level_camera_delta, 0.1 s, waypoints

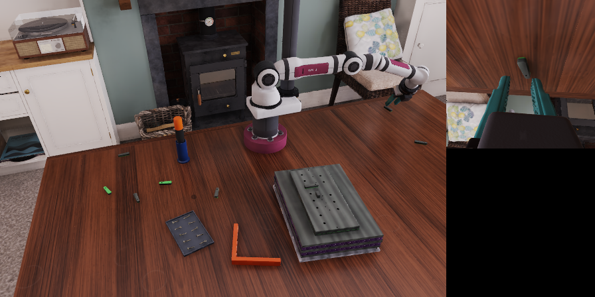R 694 802 1386, -1 81 59, -100 4 -8, 27. Camera 1604, -3 59 81, 100 5 0

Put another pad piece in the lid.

R502511500
